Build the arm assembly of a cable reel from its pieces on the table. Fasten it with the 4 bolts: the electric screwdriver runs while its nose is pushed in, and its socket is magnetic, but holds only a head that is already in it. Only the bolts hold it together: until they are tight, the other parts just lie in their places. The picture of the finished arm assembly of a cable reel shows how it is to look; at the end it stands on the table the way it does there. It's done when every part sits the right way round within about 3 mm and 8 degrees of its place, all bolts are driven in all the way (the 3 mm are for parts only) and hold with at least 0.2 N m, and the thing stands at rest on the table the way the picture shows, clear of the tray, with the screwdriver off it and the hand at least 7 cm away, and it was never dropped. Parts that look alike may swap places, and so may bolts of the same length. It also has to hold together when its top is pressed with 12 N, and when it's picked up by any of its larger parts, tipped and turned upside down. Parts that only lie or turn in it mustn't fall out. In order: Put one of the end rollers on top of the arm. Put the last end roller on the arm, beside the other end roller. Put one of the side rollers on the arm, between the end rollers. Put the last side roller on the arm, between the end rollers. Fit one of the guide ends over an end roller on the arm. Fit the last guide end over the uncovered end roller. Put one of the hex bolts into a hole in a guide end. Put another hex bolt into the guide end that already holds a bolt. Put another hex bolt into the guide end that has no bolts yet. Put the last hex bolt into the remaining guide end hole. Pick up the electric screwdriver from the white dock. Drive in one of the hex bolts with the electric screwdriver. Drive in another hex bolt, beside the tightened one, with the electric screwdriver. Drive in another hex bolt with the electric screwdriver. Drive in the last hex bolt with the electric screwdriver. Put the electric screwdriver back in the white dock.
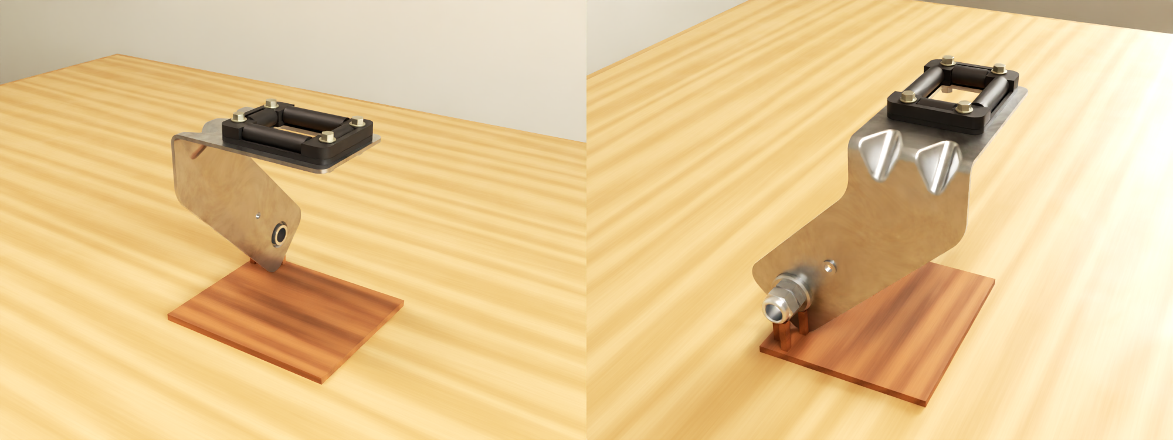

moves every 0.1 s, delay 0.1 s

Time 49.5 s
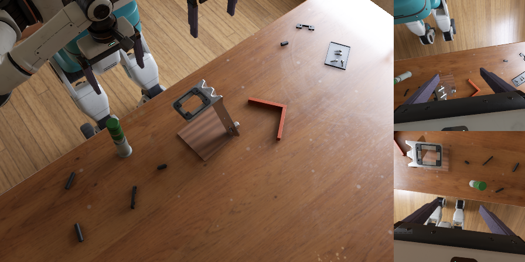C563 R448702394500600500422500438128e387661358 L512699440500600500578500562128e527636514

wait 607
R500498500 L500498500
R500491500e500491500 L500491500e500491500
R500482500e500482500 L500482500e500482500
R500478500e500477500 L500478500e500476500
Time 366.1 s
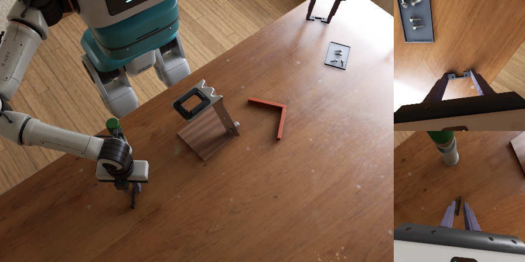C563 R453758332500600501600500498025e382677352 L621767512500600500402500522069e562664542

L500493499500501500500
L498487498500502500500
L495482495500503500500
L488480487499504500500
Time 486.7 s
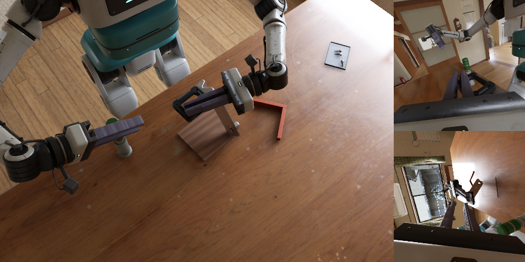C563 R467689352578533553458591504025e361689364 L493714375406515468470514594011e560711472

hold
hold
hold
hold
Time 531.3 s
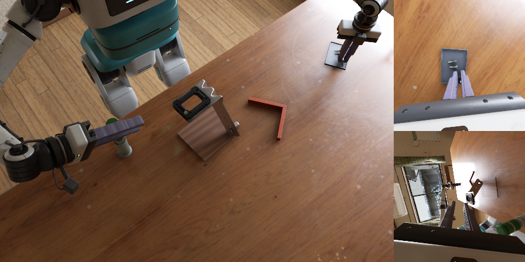C563 R467689352578533553458591504025e361690364 L636765461500600501599500486011e577680504

L496482498497510503500
L491479495495517505500
L482479491493523506500
L473480485492527506500
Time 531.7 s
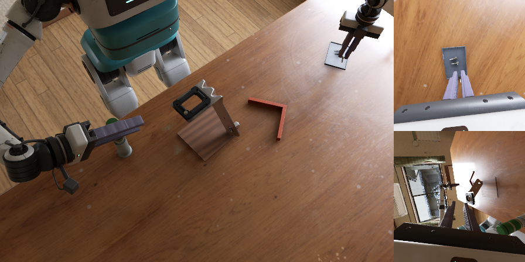C563 R467689352578533553458591504025e361690364 L632757459495600496594504466011e577678506

L465481481491528506500
L460482478490528506500
L458482478489528505500
L458481478488528504500
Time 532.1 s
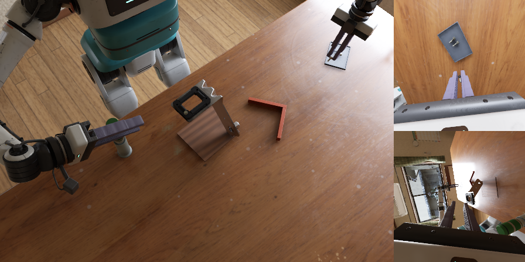C563 R467689352578533553458591504025e361690364 L617749450483598486571502430011e576676512

L458481478487527504500
L458481478486527504500
L458482479485527503500
L459482480484526502500
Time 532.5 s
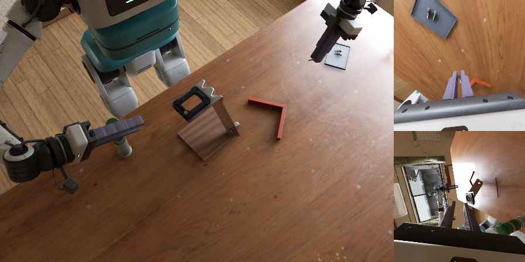C563 R467689352578533553458591504025e361690364 L599740441471593477536488408011e575674517

L459481480484525501500
L460481480483525500500
L460481480482525500500
L461481480481524499500
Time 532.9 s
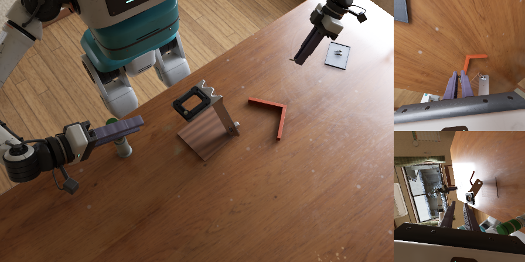C563 R467689352578533553458591504025e361690364 L581732432460586468499464407011e574673520

L460481479480523498500
L460480479480523498500
L460480480479522498500e500498500
L460481479478521497500
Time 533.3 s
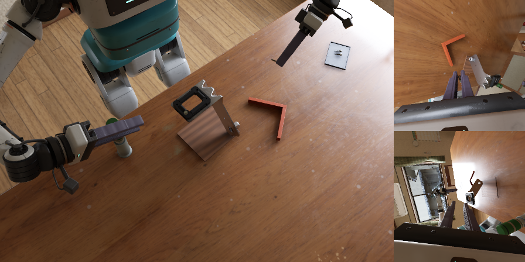C563 R467689352578533553458591504025e361690364 L563723423450576459467440428011e573674521

L460481479478520496500
L460481478477520495500
L460481478477519495500
L460481479476518495500
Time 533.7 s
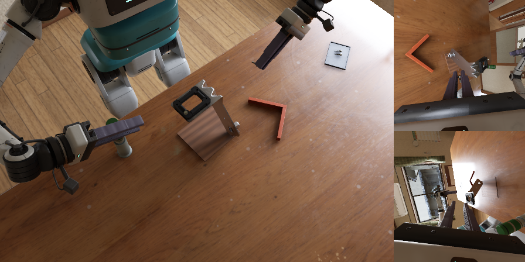C563 R467689352578533553458591504025e361689364 L545715413441565452444424466011e574674520

L460480479475517494500
L460479479475516494500
L460479480475515494500e503507487
L461480480474514493500
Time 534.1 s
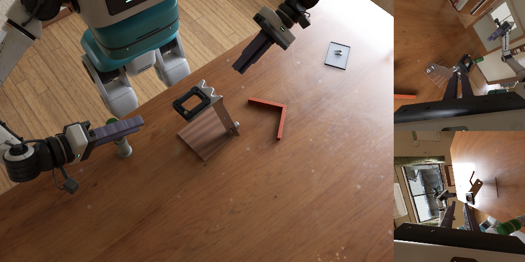C563 R467689352578533553458591504025e361689364 L527706404433552447434426510011e575678515

L461481479473513492500
L461486479473512492500
L461493480473511492500
L461500480472510492500
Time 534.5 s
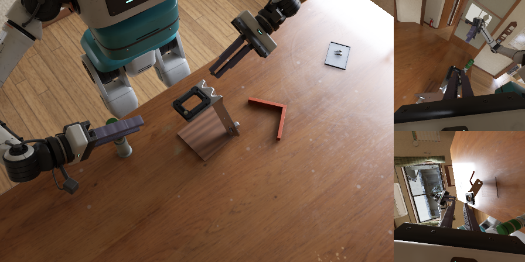C563 R467689352578533553458591504025e361690364 L510699394428538442432447550011e576683507

L461508480472509492500
L464514481474507492500
L469515483476505492500
L476515487480504493500
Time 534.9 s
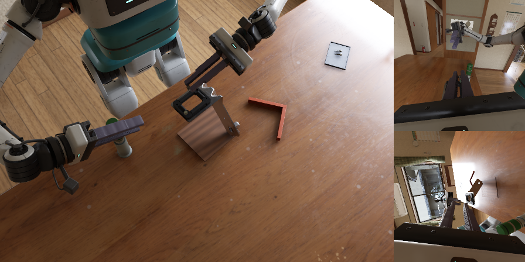C563 R467689352578533553458591504025e361690364 L493703386424523439435481574011e573696497

L483514491487502495500
L490512496493501497500
L496508499
L499504500
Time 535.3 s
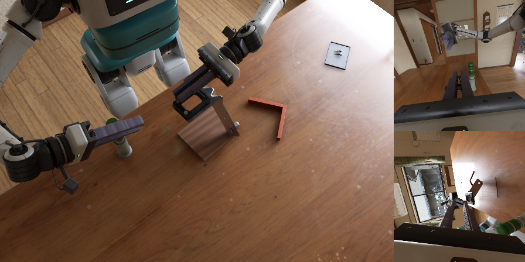C563 R467689352578533553458591504025e361690364 L487709382423516438437499578011e568705493

L500502500
hold
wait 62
L500501500
L499503500
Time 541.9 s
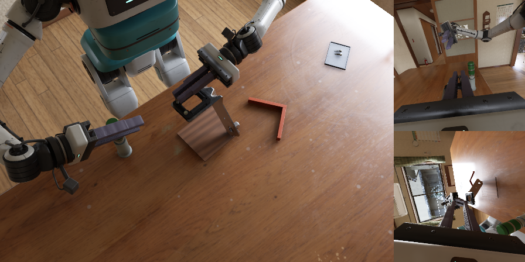C563 R467689352578533553458591504025e361690364 L487709382423517438437499578011e568706493

L499504499
L499504499
L500503500
hold
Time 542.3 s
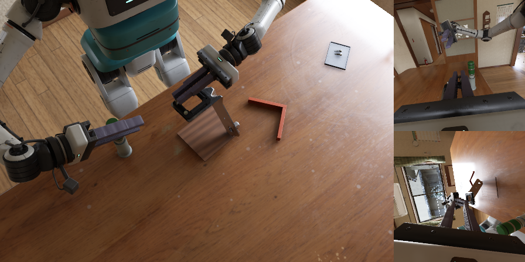C563 R467689352578533553458591504025e361690364 L486711382423517438437499578011e567707493

L500501500
L500502500
L500503500
L500502500
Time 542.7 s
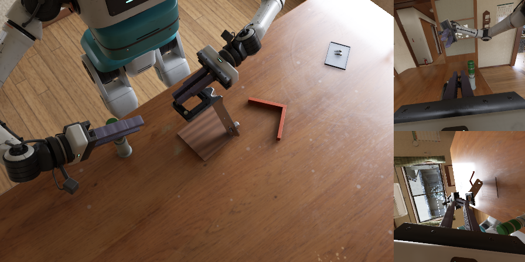C563 R467689352578533553458591504025e361690364 L486712382423517438437499578011e567707493

L500503500
L501504500
L501505500
L500505500
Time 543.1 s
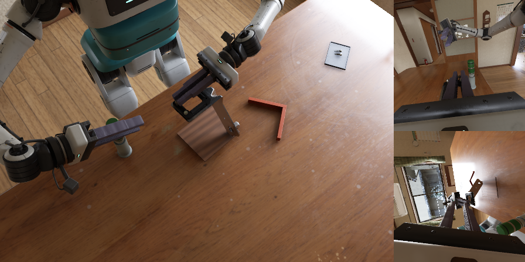C563 R467689352578533553458591504025e361690364 L487713382423517438437499578011e567708493

L500504500
hold
hold
hold
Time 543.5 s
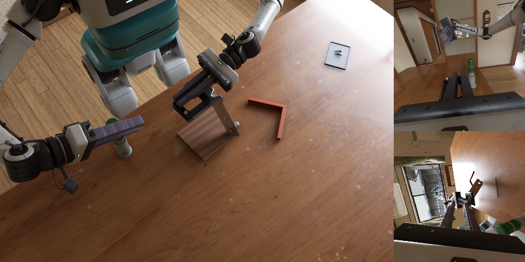C563 R467689352578533553458591504025e361690364 L487715382423517438437499578011e566709494

hold
Le494509502
hold
hold
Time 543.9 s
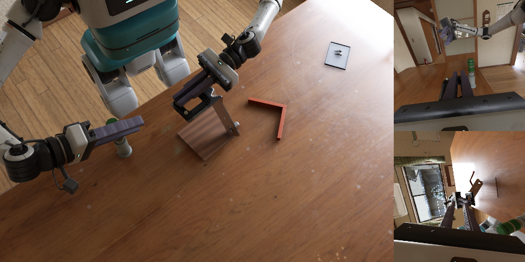C563 R467689352578533553458591504025e361690364 L487715382423517438437499578011e565710494

hold
hold
hold
hold
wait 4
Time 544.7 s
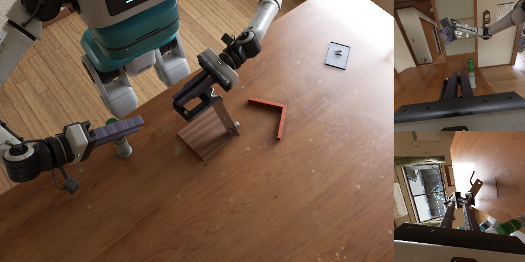C563 R467689352578533553458591504025e361690364 L487715382423517438437499578011e565711494

hold
hold
hold
hold
hold
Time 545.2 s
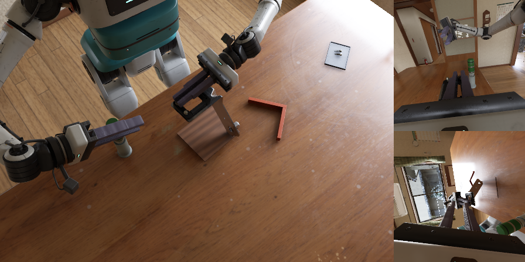C563 R467689352578533553458591504025e361690364 L487715382423517438437499578011e565711494

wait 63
L500500500500500500515
L500500500500500500506
hold
hold
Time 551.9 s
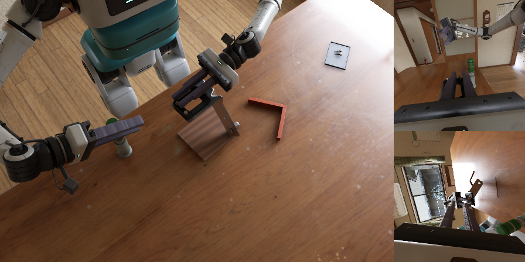C563 R467689352578533553458591504025e361690364 L487715382423517438437499578019e565711494

hold
hold
hold
L500498500
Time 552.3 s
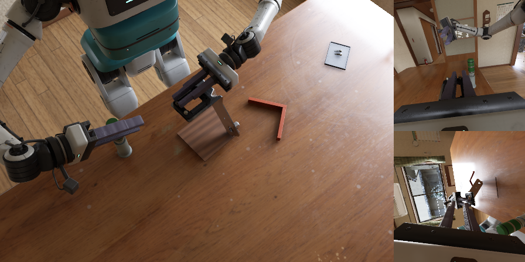C563 R467689352578533553458591504025e361690364 L487715382423517438437499578017e565711494

L499494500
L501488501503499500500
L504483503506499501500
L510480507510498501500
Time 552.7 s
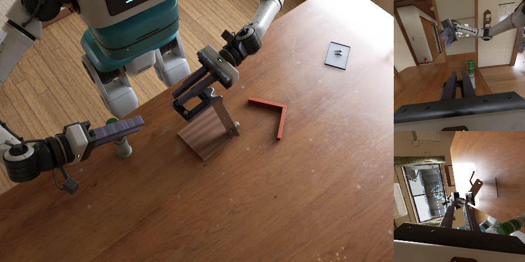C563 R467689352578533553458591504025e361690364 L487711383424518438436496577017e566709493

L518480511514497501500
L527480517516496502500
L534482521517495502500
L537486523517494502500
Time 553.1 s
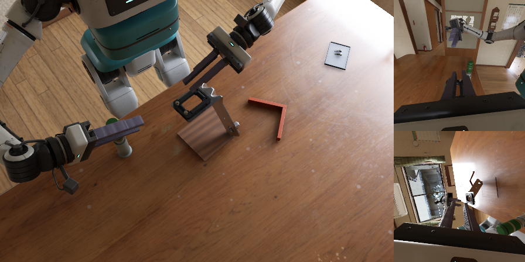C563 R467689352578533553459591504025e361690364 L497702389427530439433479571017e572697497

L539491523516494502500
L540500523516494502500
L540509523516493502500
L540515524516492501500
